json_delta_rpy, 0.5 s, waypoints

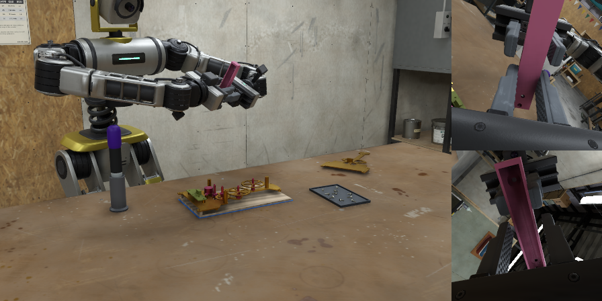R 475 62 298, -26 97 1, -83 -23 50, 34. L 457 70 270, 26 -97 0, -84 -22 50, 21. Base. Camera 1396 -805 450, -70 67 -25, 69 72 -1

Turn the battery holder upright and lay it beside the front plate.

{"right": {"position": {"x": 0.6, "y": -0.5, "z": 0.1}, "grip": 0.00}, "left": {"grip": 0.37}, "base": {"forward": 0.0, "left": -0.1, "turn_left": 0.0}}
